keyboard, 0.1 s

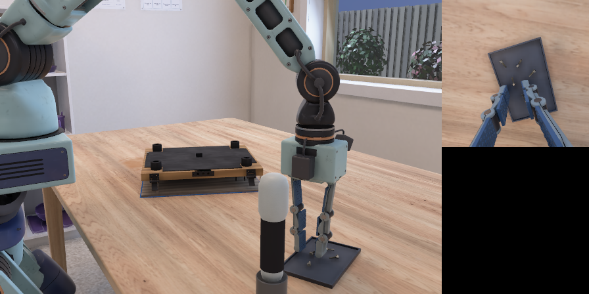R 154 341 699, 0 100 0, 81 0 -59, 26. Base. Camera 375, 0 24 97, 100 1 0

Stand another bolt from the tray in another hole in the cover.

> x15
